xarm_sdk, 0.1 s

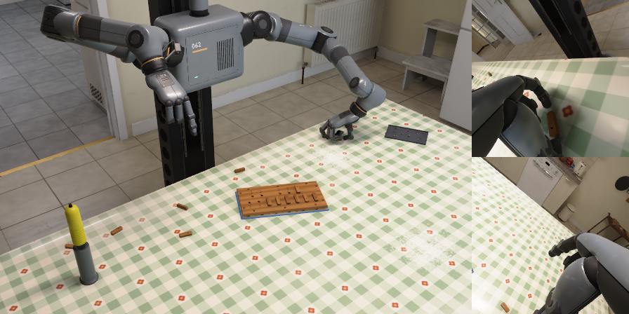R 504 -360 346, 0 0 -100, 100 0 0, 71, tips 17 -13 122, 29 105 124, 6 44 75, -13 40 67. L 425 335 0, 0 0 -100, 57 82 0, 30, tips 17 -14 108, 27 -78 109, 6 -44 75, -13 -40 67. Base. Camera 1477 -869 950, -68 48 -55, 59 81 -2
right.set_servo_cartesian([503.6, -359.6, 345.9, 179.9, -0.1, 89.8])
right.set_gripper_position(626)
right.move_thumb(16.8, -13.0, 121.8)
right.move_index(29.0, 104.9, 123.5)
right.move_middle(5.6, 43.6, 75.3)
right.move_ring(-13.1, 40.2, 66.9)
left.set_servo_cartesian([425.1, 335.0, -0.1, -179.8, -0.1, 145.1])
left.set_gripper_position(265)
left.move_thumb(17.3, -14.5, 108.0)
left.move_index(26.9, -78.1, 108.7)
left.move_middle(5.6, -43.7, 75.2)
left.move_ring(-13.1, -40.1, 66.5)
base.move(0.0, 0.0, 0.0)

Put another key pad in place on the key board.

right.set_servo_cartesian([503.9, -359.6, 345.9, 179.9, -0.1, 89.8])
right.set_gripper_position(628)
right.move_thumb(16.8, -12.6, 122.0)
right.move_index(29.1, 105.0, 123.5)
right.move_middle(5.6, 43.4, 75.0)
right.move_ring(-12.7, 40.1, 67.5)
left.set_servo_cartesian([425.2, 335.0, -1.3, -179.8, -0.1, 145.1])
left.set_gripper_position(207)
left.move_thumb(17.3, -20.8, 107.0)
left.move_index(26.3, -71.9, 107.5)
left.move_middle(5.6, -43.7, 72.7)
left.move_ring(-13.1, -40.1, 64.5)
